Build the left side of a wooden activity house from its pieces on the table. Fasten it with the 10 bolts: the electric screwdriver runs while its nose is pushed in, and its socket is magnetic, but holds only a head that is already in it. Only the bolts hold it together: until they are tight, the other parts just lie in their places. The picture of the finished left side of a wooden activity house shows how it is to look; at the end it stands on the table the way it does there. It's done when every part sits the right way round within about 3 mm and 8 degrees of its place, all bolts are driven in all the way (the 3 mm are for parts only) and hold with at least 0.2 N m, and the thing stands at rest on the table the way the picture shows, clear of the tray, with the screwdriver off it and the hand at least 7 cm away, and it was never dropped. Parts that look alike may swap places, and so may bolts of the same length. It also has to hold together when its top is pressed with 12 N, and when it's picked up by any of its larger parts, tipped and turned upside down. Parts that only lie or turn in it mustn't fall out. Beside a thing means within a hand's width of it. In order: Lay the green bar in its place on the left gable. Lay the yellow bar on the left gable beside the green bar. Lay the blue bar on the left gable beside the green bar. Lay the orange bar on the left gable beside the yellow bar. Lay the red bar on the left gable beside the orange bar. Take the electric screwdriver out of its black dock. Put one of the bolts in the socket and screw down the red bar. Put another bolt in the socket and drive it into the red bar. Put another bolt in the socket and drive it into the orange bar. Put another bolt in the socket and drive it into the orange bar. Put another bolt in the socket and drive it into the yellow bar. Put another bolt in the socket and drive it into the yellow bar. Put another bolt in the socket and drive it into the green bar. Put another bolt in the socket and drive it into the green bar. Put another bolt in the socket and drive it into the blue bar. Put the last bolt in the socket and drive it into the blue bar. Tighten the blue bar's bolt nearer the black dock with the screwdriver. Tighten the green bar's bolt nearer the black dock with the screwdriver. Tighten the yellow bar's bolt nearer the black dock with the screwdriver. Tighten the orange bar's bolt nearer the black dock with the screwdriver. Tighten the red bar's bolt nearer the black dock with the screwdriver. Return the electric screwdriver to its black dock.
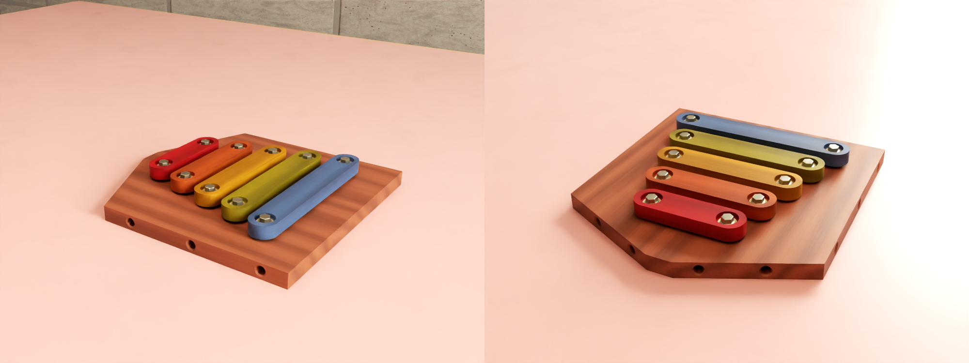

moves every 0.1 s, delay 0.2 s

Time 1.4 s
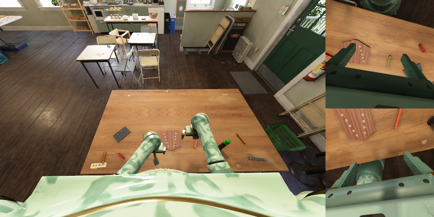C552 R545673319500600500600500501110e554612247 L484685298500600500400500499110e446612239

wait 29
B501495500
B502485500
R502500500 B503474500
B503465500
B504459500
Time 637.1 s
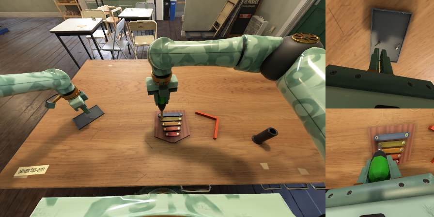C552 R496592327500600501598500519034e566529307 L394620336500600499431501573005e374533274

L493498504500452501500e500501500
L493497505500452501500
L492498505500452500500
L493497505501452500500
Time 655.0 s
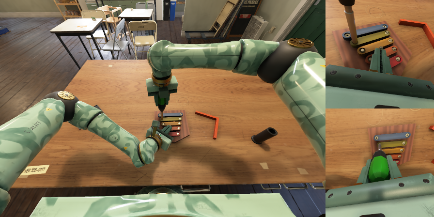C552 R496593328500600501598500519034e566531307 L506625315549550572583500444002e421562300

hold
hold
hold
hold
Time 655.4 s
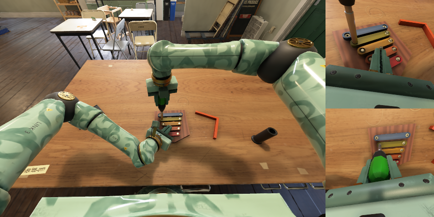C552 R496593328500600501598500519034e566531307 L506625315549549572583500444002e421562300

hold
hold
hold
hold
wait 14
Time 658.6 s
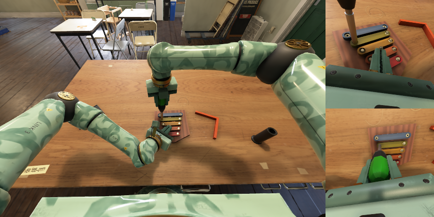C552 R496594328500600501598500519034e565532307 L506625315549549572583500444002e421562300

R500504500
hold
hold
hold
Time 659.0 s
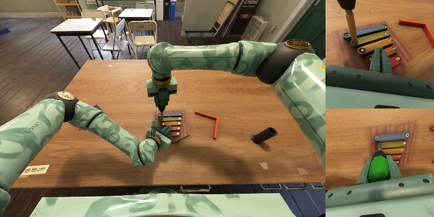C552 R496595328500600502598500519034e565532307 L506625315549549572583500444002e421562300

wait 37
R500503500
R500501500
R500498500
R500495500
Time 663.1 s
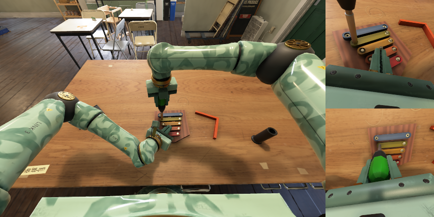C552 R496595328500600501598500519034e565532307 L506625315549549572583500444002e421562300

R500493500
R500489500
R500482500 L499501499
R499478501499500501500 L498498499
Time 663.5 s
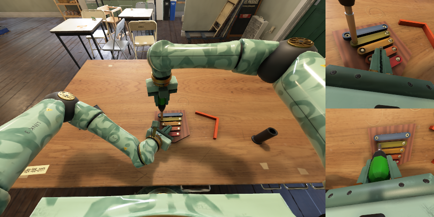C552 R496593327500600501598500519034e566531307 L506625314549549572583500444002e421562299

R495475505496500503500 L495491496
R489471509492500505500 L491484493
R482469514487500508500 L482482494
R477470519484500511500 L472484499
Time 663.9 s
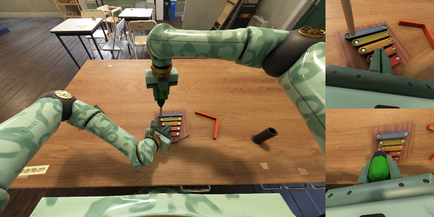C552 R495584329497600497598504519034e565527306 L505622313549550571583500444002e420561299

R477476519485500511500 L462489508e456485489
R480483515487500509500 L456493515e445491478
R487492508492500505500 L456495518e444493472
R493499502497501503500 L458495517e452490472
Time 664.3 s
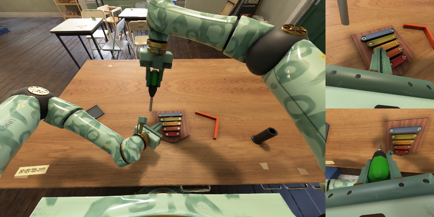C553 R486573336483595475596521516034e555526306 L492617314549550571583500444002e408556297

R498503499 L468496514e465491477
R500502498 L478497509e476497481
R500501499 L488499505
R500500499499500500500
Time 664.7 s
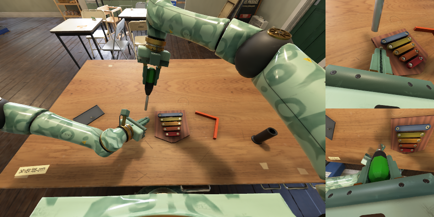C552 R483573337479593471596526514034e550527306 L477615321549550571583500444002e388552287

hold
hold
hold
hold
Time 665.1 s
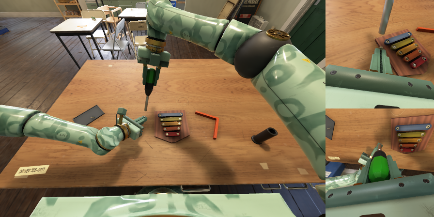C552 R483573337479593470596526514034e550528306 L475615322549550571583500444002e385552284

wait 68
R500500498
R500503496
R500506494
R500508492
R500508492
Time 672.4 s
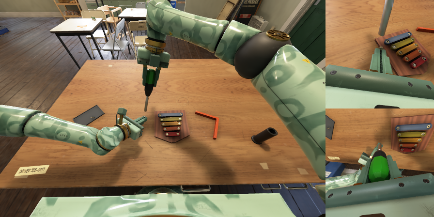C552 R483574336479593470596526514034e550528306 L475615322549550571583500444002e385552284

R499507493
R498506495
R499505497 L500499499
R499505497
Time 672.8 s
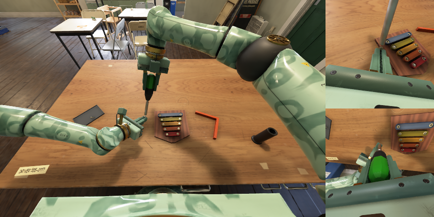C552 R483578334479593470596526514034e552530307 L475615322549550571583500444002e385552284

R499505497
R499506497
R499506497
R499505497
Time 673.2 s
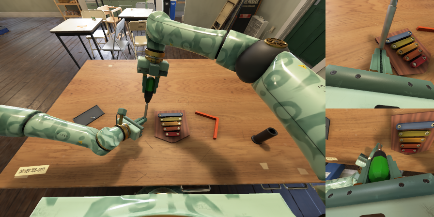C552 R482580333479593470596526514034e553532307 L475616322549551571583500444002e385552284

R499504497
hold
R499503498500500500500
R499502498
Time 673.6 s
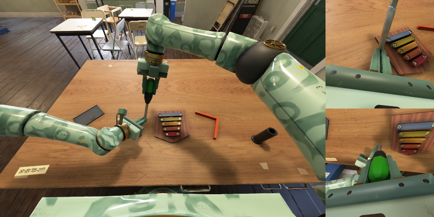C552 R482582332479593470596526514034e553532307 L475616322548552570583500444002e385552284

R500500499
R500498500
R500497500 L501496501
R500497500
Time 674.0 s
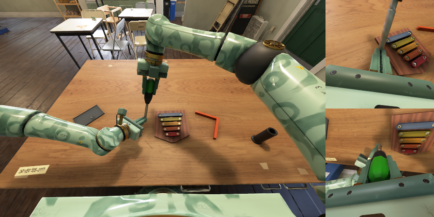C552 R482582332480593470596525515034e552532307 L475616322549551571583499444002e385552284

R500497499
R500498499
hold
hold
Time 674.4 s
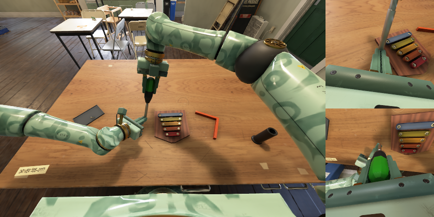C552 R482581333480593470596525514034e552532307 L475615322549550571583500444001e385552284

hold
hold
hold
hold
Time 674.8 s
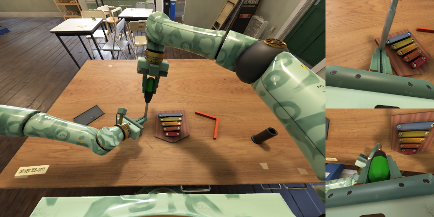C552 R482581333480593470596525514034e552532307 L475615322549550571583500444002e385552284

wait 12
L500499499500500500514
L500499499500500500510
hold
hold
hold
hold
hold
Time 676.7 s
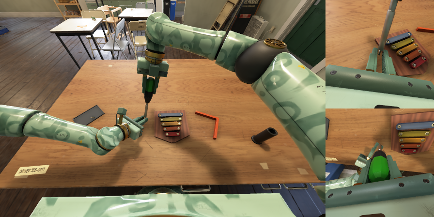C552 R482581333479593470596526514034e552532307 L475615322549550571583500444012e385552284

L500500500
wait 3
R501495500
R502491501 L500499499
R504486503 L498498495
R508484505501500499500 L495496491
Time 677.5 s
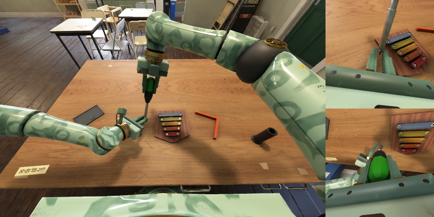C552 R482580333480593470596526514034e553532307 L475615322549550571583500444012e385552284

R518486505504500498500 L489494486499500499500
R529490505506500496500 L483492483497498498495
R540498503509500495500 L476494486490493495500
R548504501511500493500 L469497494483488491500e474490470
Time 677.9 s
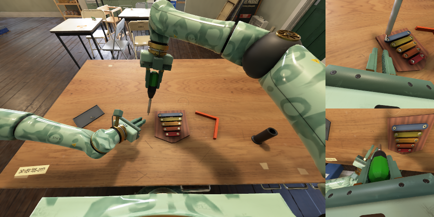C552 R488575335481595474596523515034e555528307 L472614318549551571583498444012e382551281

R553507501512500492500 L461501503474481487500
R553507500511500492500 L454504509468475485500
R548506500510500493500 L452505514466470485500
R541506501509500494500 L451505515467467486500e489478484
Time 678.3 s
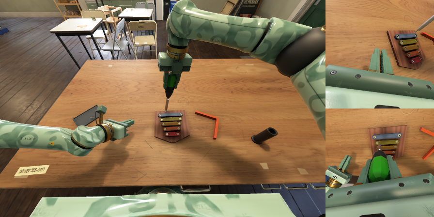C552 R508577336491599490598511518034e572526305 L458613317543564564590473467005e372547270

R528506501506500495500 L451505515468464488500e493483488
R515506500503500497500 L451504514469463489500
R506504499 L452504513470461492500e500488500
R503505499 L451505513471459495500
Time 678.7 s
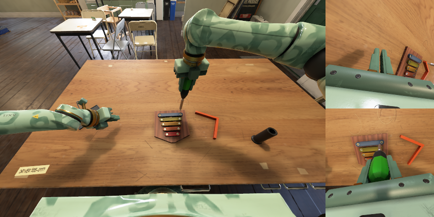C552 R522581337499600501598501518034e586526301 L438616323531583547584453528005e366538263

R501504500 L452504513473458498500
L451503512475458500500
R499500499 L451502512478457503500
L453502512480458505500
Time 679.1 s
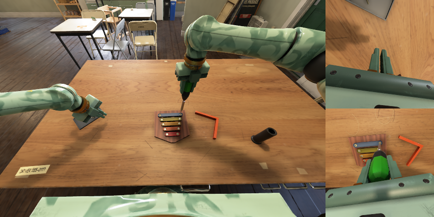C552 R523583337499600501598500518034e587527301 L418618329516595525546470584005e367534264

L461503510484465506500e512501520
L471504508488474506500
L483506504493485504500
L492505502497493502500
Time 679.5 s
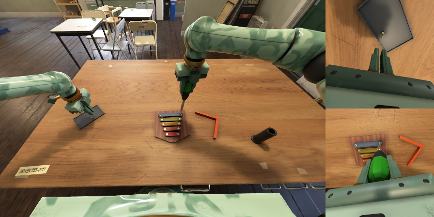C552 R523583336499600501598500518034e587527301 L400619333504600504495496600005e371532270

L497505499
L500504499
hold
hold
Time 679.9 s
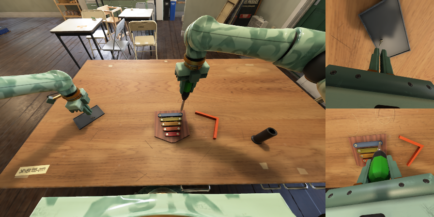C552 R523583336499600501598500518034e587527301 L397621334501600500485501599005e373533274

hold
hold
hold
hold
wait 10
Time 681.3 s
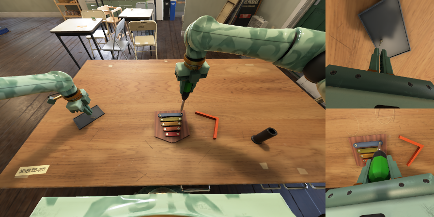C552 R523583336499600501598500518034e587527301 L397622334501600500485500599005e373534274

hold
hold
hold
hold
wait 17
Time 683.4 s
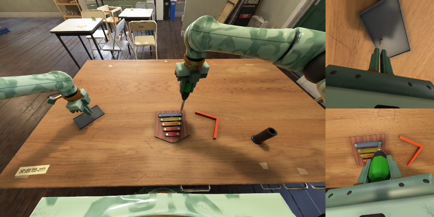C552 R523583336499600501598500518034e587527301 L397622334501600500485500599005e373534274

hold
hold
hold
hold
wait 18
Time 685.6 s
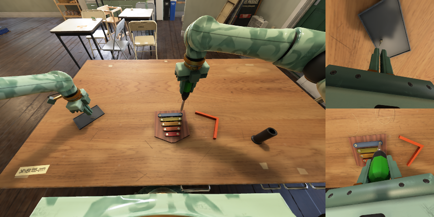C552 R523583336499600501598500518034e587527301 L397622334501600500485500599005e373534274

hold
hold
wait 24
R501501499 L500502499
R501504499 L500505499
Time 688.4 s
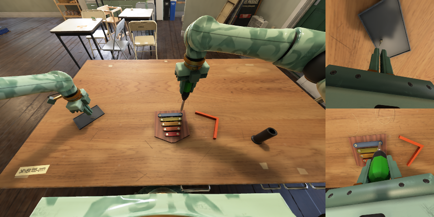C552 R523583336499600501598500518034e587527301 L397622334501600500485500599005e373534274

R500509498 L500510500500499501500
R500512498 L499514500
R500511499 L499515499500499500500
R501508499 L500514499
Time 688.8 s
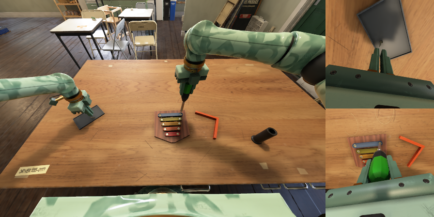C552 R523586336499600501598500518034e587529301 L397625334500600500485500599005e374535275

R500504499 L500511499
R500503499 L500508499
L500505499
R500499500 L500503500
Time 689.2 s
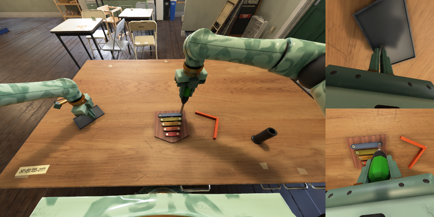C552 R523590336499600501598500518034e588531301 L397630334500600500484501599005e375538276

R499498500 L499501500
R499498499 L498500499
R499498498 L496499499
R500498497 L495499499
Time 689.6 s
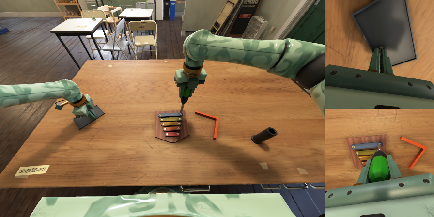C552 R523590336499600501598500518034e587532301 L397632334500600500484500599005e375539276

R501499498 L494499498
R502499499 L494500498
R502499500 L495499498
R501498501 L496499499500499500504
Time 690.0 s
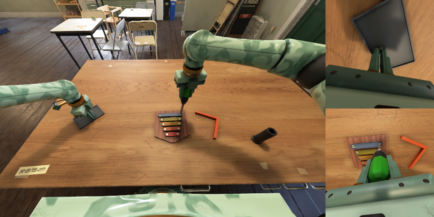C552 R523590336499600501598500518034e588532301 L395632334500600500484500599005e375539276

R500499500
R499499499
L501500499
L502501499
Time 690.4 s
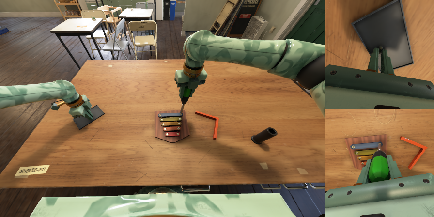C552 R524591336499600501598500518034e588532301 L393632334500600500483500599008e374539275

L502502499
L501502500
L500502500
hold
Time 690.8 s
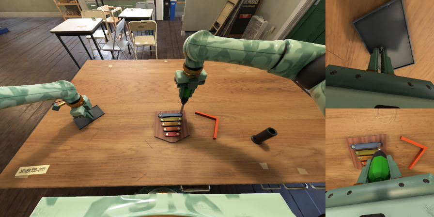C552 R523591336499600501598500518034e588532301 L394632334500600500483501599008e374539275

L500501499
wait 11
L500501499500500500492
R500499499
hold
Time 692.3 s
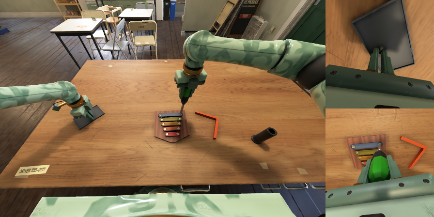C552 R523591336499600501598500518034e588532301 L394633334500600500483500599008e374539275

hold
R499499500
R500500500
R500502499
R500502499
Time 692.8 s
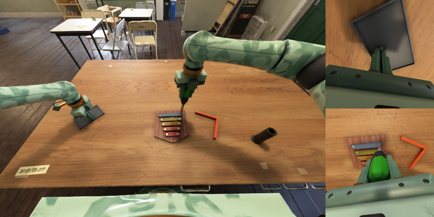C552 R523591336499600501598500518034e588532301 L394633334500600500483500599002e374539275

R500502499
R500502500 L500498499
L500495499
L500489500
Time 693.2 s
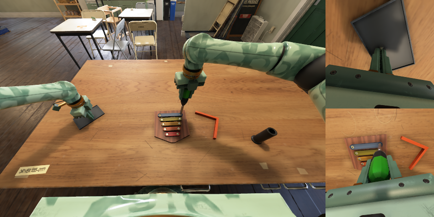C552 R523592336499600502598500518034e588533301 L394633334500600500483500599002e374539275

L500484500
L500484500
L500487500
L500493499
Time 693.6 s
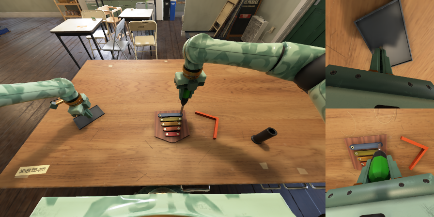C552 R523592336499600501598500518034e588533301 L394628334500600500483500599002e373538274

hold
hold
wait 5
L500499500
hold
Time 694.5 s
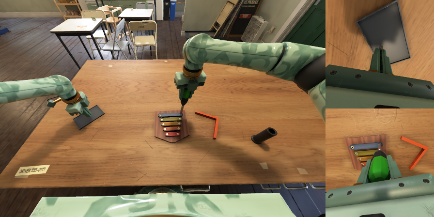C552 R523592336499600501598500518034e588533301 L394626334500600500483500599002e373536273

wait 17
L501500500501501500500
R500502499 L508499499502505499500
L517498498504511498500
R500503499 L531497497508519496500
R500503500 L543497496511526495500
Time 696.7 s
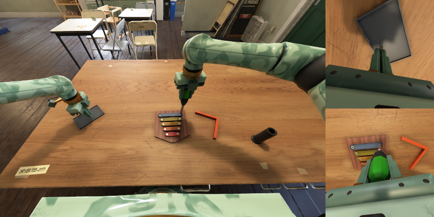C552 R523593336499600502598500518034e588533301 L396625334501600502488498599002e373536273

R500503500 L551496495514531496500e496501495
L554496495516533496500
R500502500 L555495495517533497500
R499502500 L555494495518533499500
